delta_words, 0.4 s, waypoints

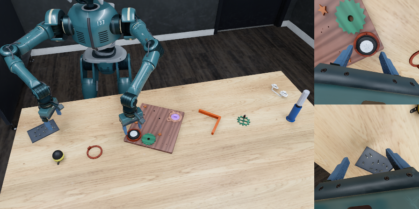R -549 966 829, 0 100 0, -14 0 -99, 97. L -133 978 779, 0 100 -1, -87 0 -50, 70. Base. Camera 1044, 0 72 70, 100 1 0

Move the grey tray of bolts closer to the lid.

R left 42 down 2 near 10 ccw 28 open 13 L right 1 up 16 tipaway 0 B500500500
